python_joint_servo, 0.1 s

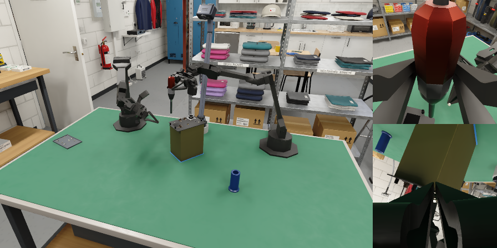R joints 26 -3 121 71 64 43, 309 -158 951, -15 87 -47, -85 -36 -40, 2. L joints 82 20 61 -62 58 -112, 290 -81 1130, 82 -48 -32, -50 -87 2, 33. Camera 1341 318 1507, -85 -26 -45, -29 96 0
right.servo_j([0.451, -0.044, 2.114, 1.237, 1.113, 0.753])
right.gripper.move(0.002)
left.servo_j([1.433, 0.357, 1.059, -1.074, 1.008, -1.960])
left.gripper.move(0.033)

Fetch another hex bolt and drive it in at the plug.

right.servo_j([0.522, -0.035, 2.115, 1.357, 1.064, 0.942])
right.gripper.move(0.000)
left.servo_j([1.433, 0.358, 1.055, -1.071, 1.015, -1.973])
left.gripper.move(0.023)
